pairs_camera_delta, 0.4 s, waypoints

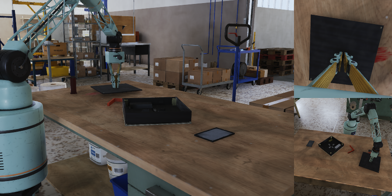R -229 -97 2122, 0 98 22, -89 10 -45, 7. Base. Camera 419, 0 -98 -22

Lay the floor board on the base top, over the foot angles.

position x=+0 y=-12 z=-3 rotation rx=-0.1 ry=-0.5 rz=-0.1 grip=-7 | base forward=+0 left=+0 turn_left=+0.0
